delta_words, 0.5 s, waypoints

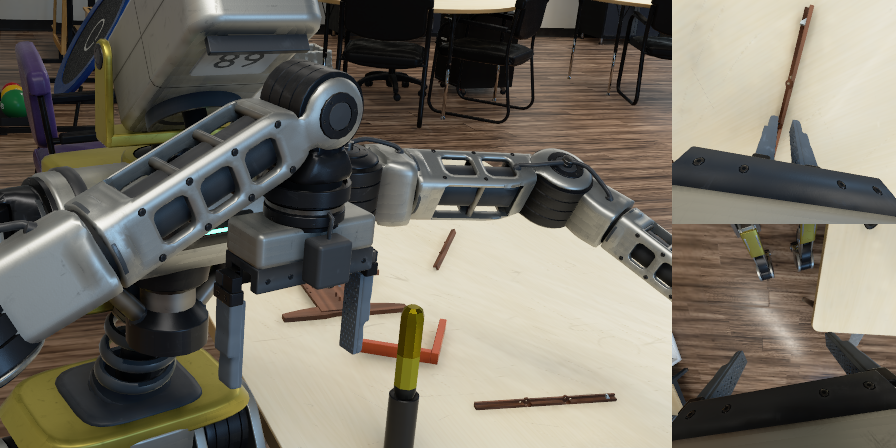R -9 371 697, -1 100 0, 80 1 60, 110. L 534 685 1043, 0 100 0, -30 0 -95, 18. Base. Camera 1481, 2 34 94, 100 -7 0

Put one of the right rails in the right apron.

R up 1 cw 1 L right 4 down 18 near 2 tipaway 0 B500500500
